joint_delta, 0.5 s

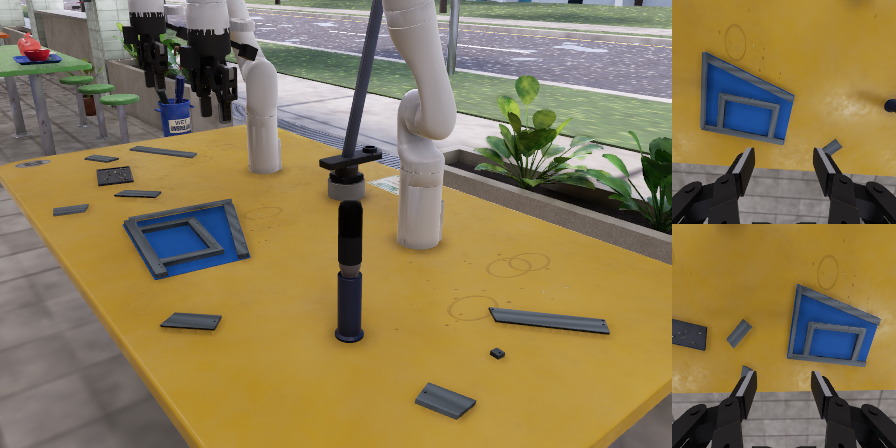R joints -20 22 -61 88 19 81 137, 425 -174 325, 0 0 -100, 2 100 0, 59. L joints 3 18 -32 87 9 78 141, 435 146 311, -1 -1 -100, -7 100 -1, 63. Camera 914 1144 536, -56 -73 -39, -79 61 0

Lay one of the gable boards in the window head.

R393414563600422434345488 L531497569514431464255491
